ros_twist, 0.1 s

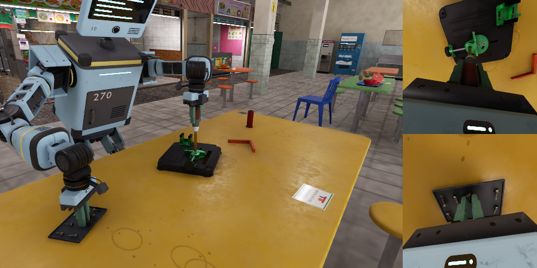R 581 -425 15, -1 -1 -100, 54 -84 0, 11. L 581 95 217, 0 0 -100, -1 100 0, 30. Base. Camera 1229 -688 529, -58 74 -35, 78 63 3

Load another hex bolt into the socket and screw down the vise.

right_twist: {linear: {x: 0.000, y: 0.000, z: 0.000}, angular: {x: 0.00, y: 0.00, z: 0.00}}
right_gripper: {position: 0.011}
left_twist: {linear: {x: 0.000, y: 0.000, z: 0.000}, angular: {x: 0.00, y: 0.00, z: 0.00}}
left_gripper: {position: 0.001}
cmd_vel: {linear: {x: 0.000, y: 0.000}, angular: {z: 0.00}}
